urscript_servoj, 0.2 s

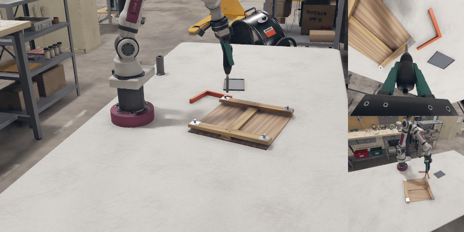R joints -31 12 116 -11 41 -9, 341 203 956, 25 14 -96, -50 87 0, 36. Camera 624 -1317 1419, -30 86 -41, 95 31 -4
servoj([-0.5394, 0.2019, 2.0317, -0.1969, 0.7216, -0.1644])
rq_move(142)

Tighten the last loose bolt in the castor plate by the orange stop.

servoj([-0.5380, 0.2004, 2.0304, -0.1949, 0.7257, -0.1707])
rq_move(173)
